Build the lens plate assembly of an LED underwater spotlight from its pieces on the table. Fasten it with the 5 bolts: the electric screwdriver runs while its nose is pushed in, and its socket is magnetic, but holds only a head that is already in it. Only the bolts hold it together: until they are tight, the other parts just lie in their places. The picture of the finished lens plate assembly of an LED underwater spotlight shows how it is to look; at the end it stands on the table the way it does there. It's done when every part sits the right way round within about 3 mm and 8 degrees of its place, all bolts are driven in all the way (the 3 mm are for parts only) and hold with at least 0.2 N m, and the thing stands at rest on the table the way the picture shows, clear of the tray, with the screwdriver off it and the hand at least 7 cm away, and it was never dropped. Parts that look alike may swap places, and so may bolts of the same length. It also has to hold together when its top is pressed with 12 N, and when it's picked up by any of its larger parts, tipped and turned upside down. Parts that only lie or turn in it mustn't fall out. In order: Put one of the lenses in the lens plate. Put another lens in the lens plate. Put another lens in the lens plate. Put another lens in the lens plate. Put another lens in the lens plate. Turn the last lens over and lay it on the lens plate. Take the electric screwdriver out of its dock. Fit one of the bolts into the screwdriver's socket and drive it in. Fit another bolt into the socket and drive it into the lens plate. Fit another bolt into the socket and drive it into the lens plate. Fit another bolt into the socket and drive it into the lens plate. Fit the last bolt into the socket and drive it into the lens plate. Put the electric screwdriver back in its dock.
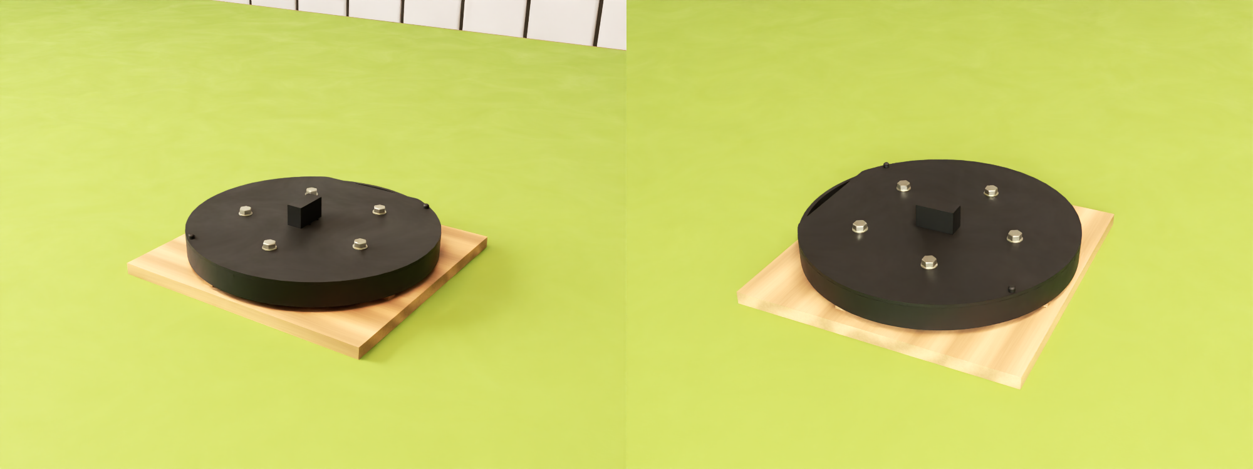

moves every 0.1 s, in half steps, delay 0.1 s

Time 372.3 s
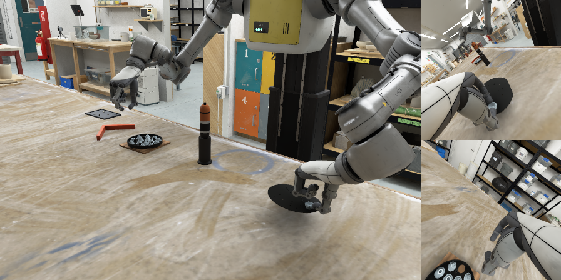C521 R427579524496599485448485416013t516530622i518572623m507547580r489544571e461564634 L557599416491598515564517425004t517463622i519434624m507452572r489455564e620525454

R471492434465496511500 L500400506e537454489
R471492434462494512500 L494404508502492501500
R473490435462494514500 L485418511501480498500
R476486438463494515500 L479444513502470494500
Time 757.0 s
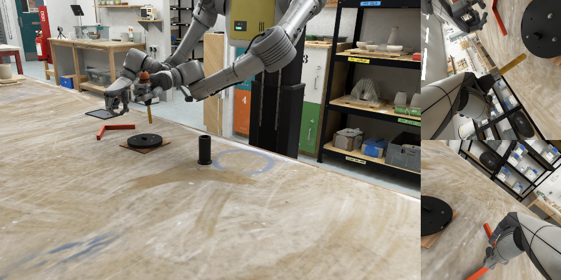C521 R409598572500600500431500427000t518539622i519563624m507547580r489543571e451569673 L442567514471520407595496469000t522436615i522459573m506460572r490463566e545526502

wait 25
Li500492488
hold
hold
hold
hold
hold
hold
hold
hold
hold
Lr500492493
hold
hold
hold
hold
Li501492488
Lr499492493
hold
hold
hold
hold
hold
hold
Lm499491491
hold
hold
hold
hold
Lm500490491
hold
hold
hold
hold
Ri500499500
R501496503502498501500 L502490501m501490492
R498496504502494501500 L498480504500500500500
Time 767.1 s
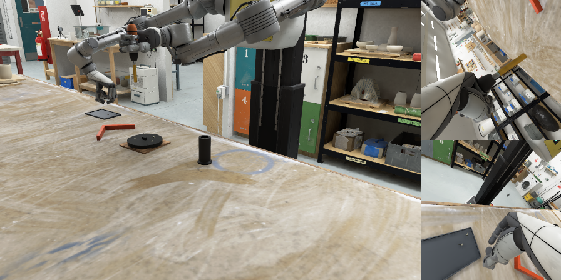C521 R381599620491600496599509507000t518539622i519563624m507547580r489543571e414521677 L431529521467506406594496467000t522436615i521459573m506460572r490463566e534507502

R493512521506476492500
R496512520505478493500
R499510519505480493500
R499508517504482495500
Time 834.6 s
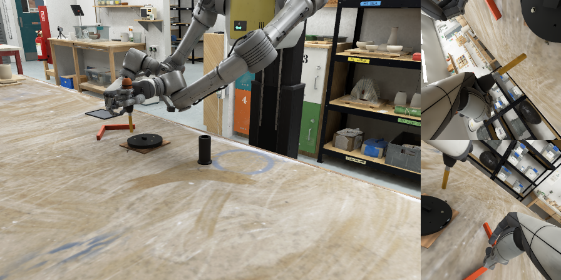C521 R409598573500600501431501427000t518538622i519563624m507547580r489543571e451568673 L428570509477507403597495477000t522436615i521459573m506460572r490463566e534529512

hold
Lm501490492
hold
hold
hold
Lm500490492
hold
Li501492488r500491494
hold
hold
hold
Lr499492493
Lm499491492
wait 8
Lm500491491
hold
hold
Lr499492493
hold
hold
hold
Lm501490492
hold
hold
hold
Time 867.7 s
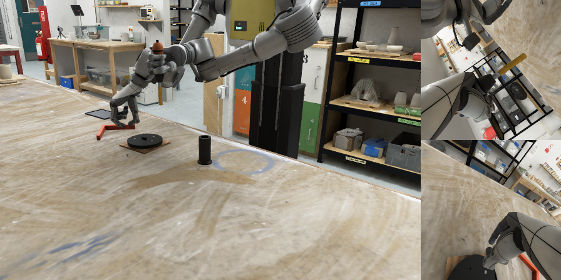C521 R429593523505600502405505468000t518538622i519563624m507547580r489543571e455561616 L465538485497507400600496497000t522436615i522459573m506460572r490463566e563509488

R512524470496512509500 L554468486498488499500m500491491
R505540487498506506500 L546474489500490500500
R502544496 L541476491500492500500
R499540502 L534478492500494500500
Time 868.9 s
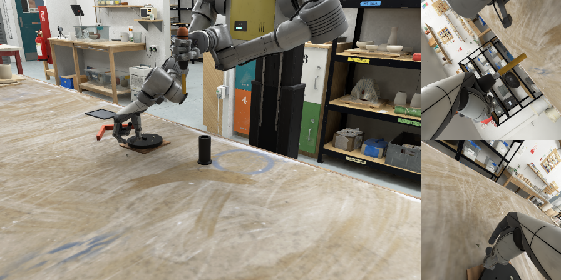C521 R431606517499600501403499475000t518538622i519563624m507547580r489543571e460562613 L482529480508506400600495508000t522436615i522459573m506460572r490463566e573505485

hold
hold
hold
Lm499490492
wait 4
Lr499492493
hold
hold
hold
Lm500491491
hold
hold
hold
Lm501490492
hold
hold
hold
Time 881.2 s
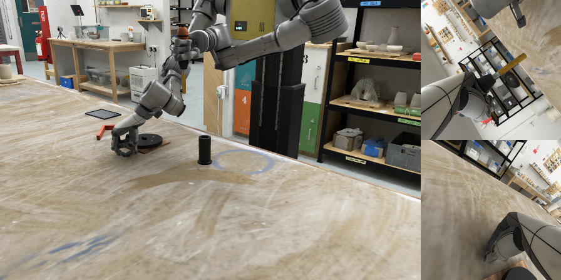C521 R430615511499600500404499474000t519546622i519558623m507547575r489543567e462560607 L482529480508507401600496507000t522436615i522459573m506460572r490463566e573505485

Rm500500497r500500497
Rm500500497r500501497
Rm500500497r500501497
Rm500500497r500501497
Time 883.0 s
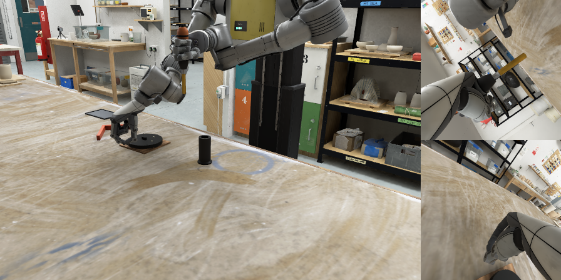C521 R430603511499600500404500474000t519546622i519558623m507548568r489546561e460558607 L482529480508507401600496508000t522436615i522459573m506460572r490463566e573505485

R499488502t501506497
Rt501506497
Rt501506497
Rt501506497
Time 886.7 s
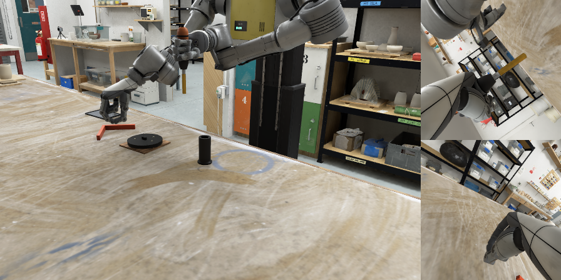C521 R421582506486599490410484459000t519546622i519557623m507548568r489546561e449553610 L482529480508507401600496507000t522436615i522459573m505460572r490463566e573505485

R459444483486472522500t501506497
R466444483486472522500t501506497
R472444484486470522500t501506497 Lr500492493
R474444485488470523500t501506497
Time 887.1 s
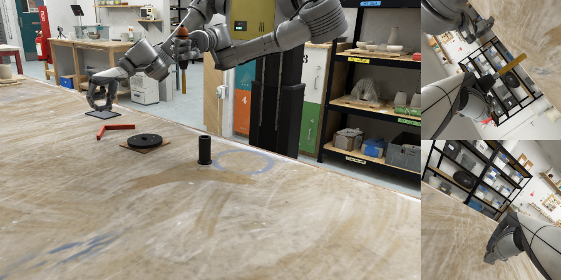C521 R412570501474594478424466444000t519546622i520557623m507548568r489546561e440549615 L482529480508507401600496507000t522436615i522459573m506460572r490463566e573505485

R477448488488470523500e461474525 Lm501491491
R482452490489472521500
R486454492491472522500
R490456492492470525500 Lr499492493
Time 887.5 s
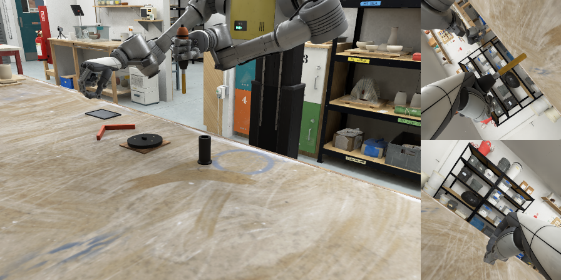C521 R407560498465587465444451433000t519546622i520557623m507548568r489546561e433544621 L482529480508507401600496507000t522436615i522459573m506460572r490463566e573505485

R494456493492470525500 Lm500490492
R495460496493470523500
R497462497493472523500
R503466499492472525500
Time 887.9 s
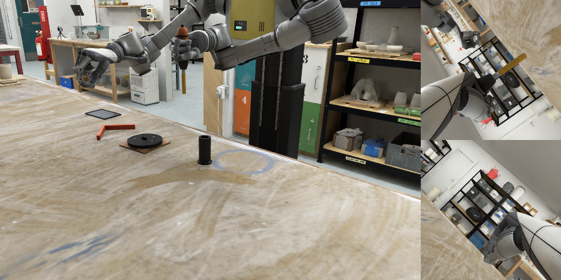C521 R406551495459578453469440426000t519546622i520557623m507548568r489546561e428540626 L482529480508507401600496507000t522436615i522459573m506460572r490463566e573505485

R508470501494472526500
R508474501494472526500
R510476502494470526500
R508478506495472526500
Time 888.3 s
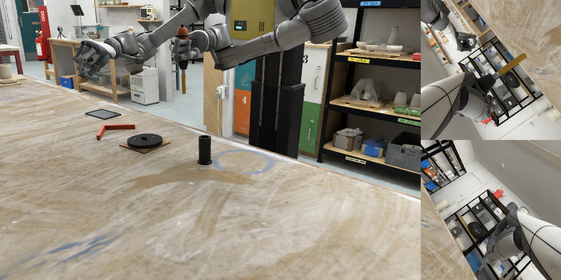C521 R407545495455568441496433426000t519546622i520557623m507548568r489546561e424538631 L482529480508507401600496507000t522436615i522459573m506460572r490463566e573505485

R512480507495472526500
R514484508494472526500 Lm499490492
R518490510494472526500
R519492512495474526500
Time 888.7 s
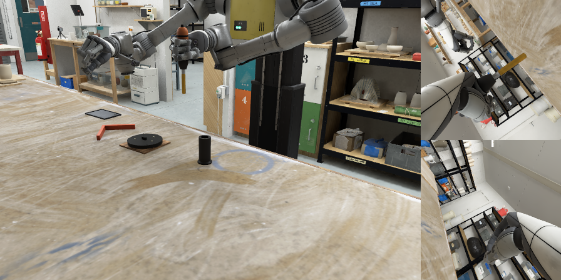C521 R409541495456557430524433430000t519546622i520557623m507548568r489546561e424539635 L482529480508507401600496507000t522436615i522459573m506460572r490463566e573505485

R518492514495474526500
R517496516495474526500
R516504520495474526500 L498496506
R519510523495472528500 L490496509502502501500
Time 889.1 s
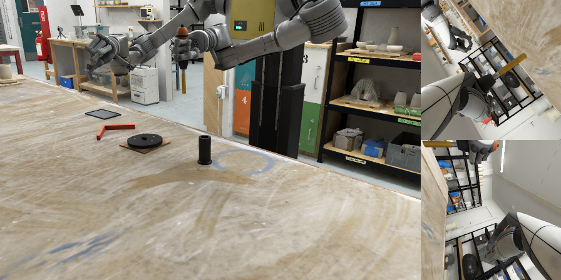C521 R413540498460546421549438439000t519546622i520557623m507548568r489546561e425542638 L482529480508507401600496507000t522436615i522459573m505460572r490463566e573505485

R520514524495472526500 L479496515502506501500m500490492
R520516524495474526500 L465498522500508500500
R521516526495474526500 L451498529500512500500
R520520530495474526500 L438496535502516501500e452498510
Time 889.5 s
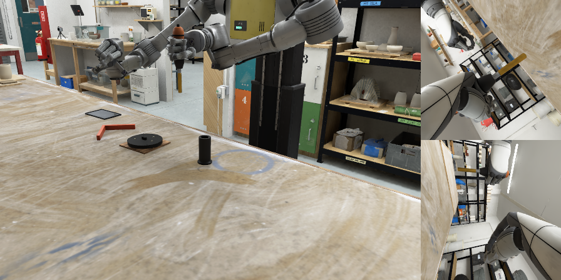C521 R418543502467536413571449452000t519546622i520557623m507548568r489546561e428547641 L476529483504506400600495503000t522436615i522459573m506460572r490463566e568506486

R520528534495472526500 L427494541502518501500
R519536538495472526500 L421496545502520501500
R520540541496472524500e511512511 L418496546502520501500m501491491e442496519
R523542542496472524500 L421496543502520501500
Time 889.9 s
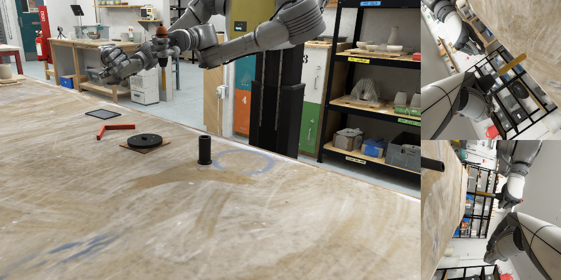C521 R422549509479528406588463469000t519546622i520557623m507548568r489546561e429550646 L459529492491507401599496491000t522436615i522459573m506460572r490463566e556506490

R526544546496470524500 L425496540502520501500
R527550550497470523500 L431498536502518501500e456496518
R526554552497472518500 L439500533503516499500m500490492
R523558555498472516500 L445498529503516499500
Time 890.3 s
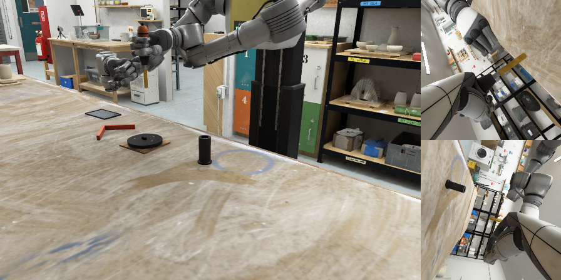C521 R427559519495523403597478490000t519546622i520557623m507548568r489546561e430552650 L443529500479506402598496479000t522436615i522459573m506460572r490463566e546505494

R521554552498474514500 L452496526502514501500
R519548547500478511500 L459496524502512501500e473494513
R520542541499480508500 L467496523502510501500
R517536537499482508500 L472496516502508501500
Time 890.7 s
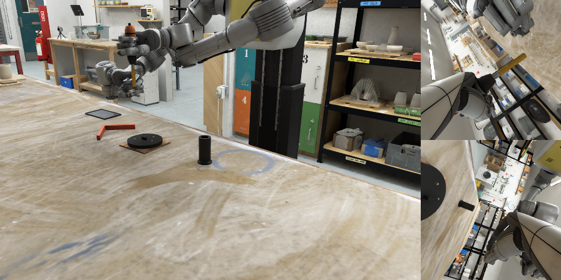C521 R432570530509521403599487507000t519546622i520557623m507548568r489546561e430553654 L432529505471507404596495471000t522436615i522459573m506460572r490463566e540504497

R515528530499486508500 L480496511502508501500
R513524525500488506500 L486496507
R511518520500490504500 L493496506500504500500
R507512514 Lm499490492
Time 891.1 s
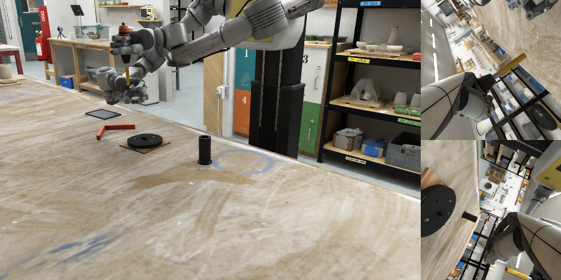C521 R435576536518520404598492517000t519546622i520557623m507548568r489546561e431553656 L427529508467507406594496467000t522436615i522459573m506460572r490463566e538505498

R505508509499496502500
hold
R504498502 L504498502503500499500
hold
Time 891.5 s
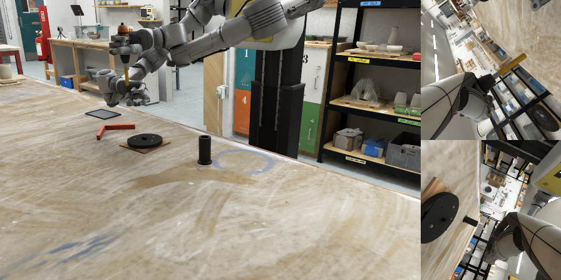C521 R435578537521520404598493519000t519546622i520557623m507548568r489546561e431553656 L427529508467506406594496466000t522436615i522459573m506460572r490463566e538504498

hold
hold
L504496500
Lm500490492
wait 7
Lm501490491
hold
hold
hold
hold
Lm500490492
hold
hold
hold
Lm499490492
hold
hold
hold
hold
hold
L505498504
L505504509
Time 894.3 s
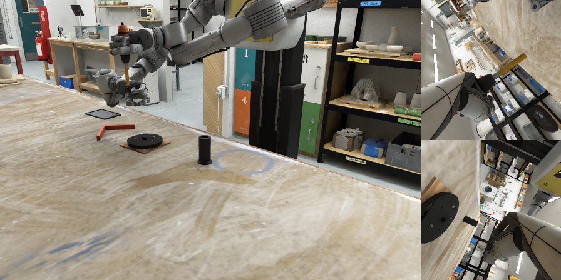C521 R435578538520520404598493519000t519546622i520557623m507548568r489546561e431553656 L427529508467507406594495466000t522436615i522459573m506460572r490463566e538504498

Ri501496498 L508510516
L513518527
L514524534m500491491e490518513
Rt502507497 L512528538
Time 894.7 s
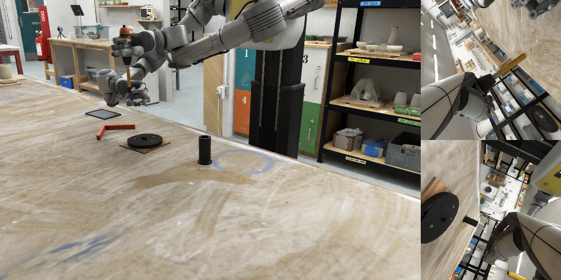C521 R435578538520520404598493519000t519546622i520557623m507548568r489546561e431553656 L428532512467507406594495466000t522436615i522459573m506460572r490463566e537508500

L511526537
L512524533
L511520524
L510520517
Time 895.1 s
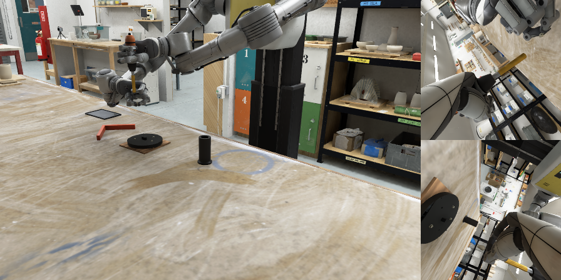C521 R435578538520520404598493519000t519546622i520557623m507548568r489546561e431553656 L430538519467507406594495466000t522436615i522459573m506460572r490463566e535512503

L507518509m501490492
L505514504
L502508501
hold
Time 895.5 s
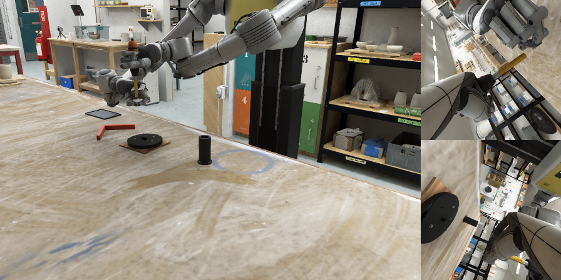C521 R435578538520520404598493519000t519546622i520557623m507548568r489546561e431553656 L431542521467507406594495466000t522436615i522459573m506460572r490463566e535515504

Lm500490492
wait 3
Rt502506497
Rt502506497
Rt502506497 Lm499490492
Rt502506497
Rt502506497
Rt502506497
Rt502506497
Rt502506497
Rt502506496
Rt502506496
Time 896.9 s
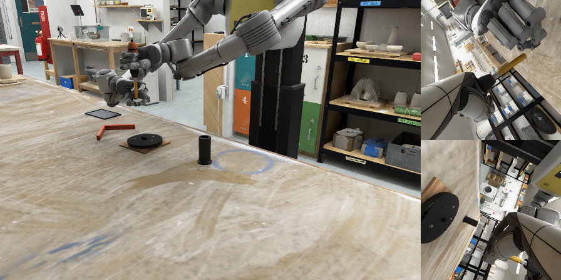C521 R435578538520520404598493519000t519546622i520557623m507548568r489546561e431553656 L431542521467507406594495466000t522436615i522459573m506460572r490463566e535515504

Rt502507496
Rt502507497 Lm500490492
Rt502507497
Rt502507497
Rt502507497
Rt502507497
Rt502507497
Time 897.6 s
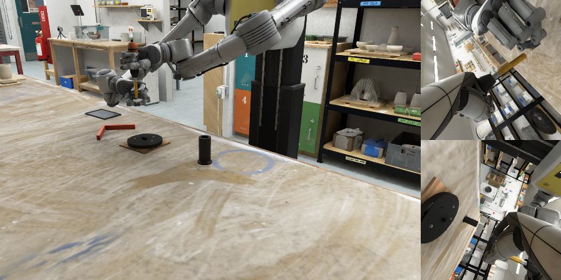C521 R435578538520520404598493519000t519546622i520557623m507548568r489546561e431553656 L431542521467507406594495466000t522436615i522459573m506460572r490463566e535515504

Rt502507497
Rt502507497
Rt502507497 Lm501490491
Rt502507497
Rt502507496
Rt502507496
Rt502507496
Rt502507497
Rt503507497 Lm500490492
Rt503507497
Rt503507497 Lr499492494
Rt503507496
Rt503507496 Lm499490492
Rt503507496
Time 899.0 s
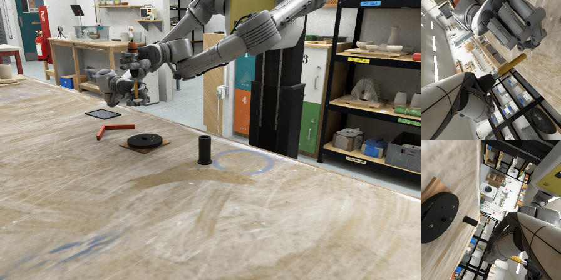C521 R435578538520520404598493519000t519546622i520557623m507548568r489546561e431553656 L431542521467507406594495466000t522436615i522459573m506460572r490463566e535515504

Rt503507497 Lr499492493
Rt503507497
Rt503507497
Rt503507497
Rt503507496
Rt503507496
Rt503507496 Lm500491491
Rt503507497
Rt503507497
Rt503507497
Rt503507497
Rt503507496 Lm501490492
Rt503507496
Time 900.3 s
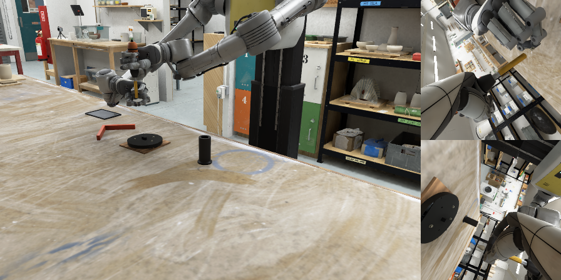C521 R435578538520520404598493519000t519546622i520557623m507548568r489546561e431553656 L431542521467507406594495466000t522436615i522459573m506460572r490463566e535515504

Rt503507496
Rt503507497
Rt503507497 Lr500492493
Rt503507497
Rt503507497
Rt503507496 Lm500490492
Rt503507496
Rt503507496
Rt503507497
Rt503507497i500496499 Lm499490492r499492493
Rt503507497
Rt503507496
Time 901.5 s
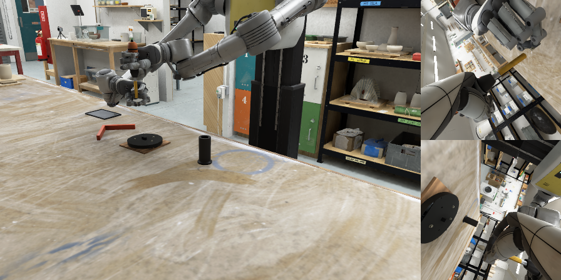C521 R435578538520520404598493519000t519546623i520557623m507548568r489546561e431553656 L431542521467507406594495466000t522436615i522459573m506460572r490463566e535515504

Rt504507496
Rt504507496
Rt504507496
Rt504507496
Rt504507496
Rt504507496
Rt504507496 Lm500491491
Rt504507496
Rt504507496
Rt504507496
Rt504507496
Rt504507496
Rt504507496
Rt504507496 Lm501490492
Rt504507496
Rt504507496
Rt504507496
Rt504507496
Rt504507496 Lm500490492
Rt504507496
Rt504507496
Rt504507496
Rt504507496
Rt504507496 Lm499490492
Rt504507496
Rt504507496
Rt504507496
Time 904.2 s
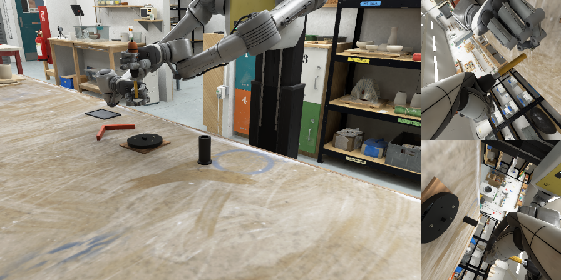C521 R435578538520520404598493519000t519546622i520557623m507548568r489546561e431553656 L431542521467507406594495466000t522436615i522459573m506460572r490463566e535515504

Rt504507496 L504498502500502500500
Rt504507496 L500504504500510500500e504492495
Rt504507496 L498510506502514501500
Rt504507496 L498510504
Rt504507496 L502510501
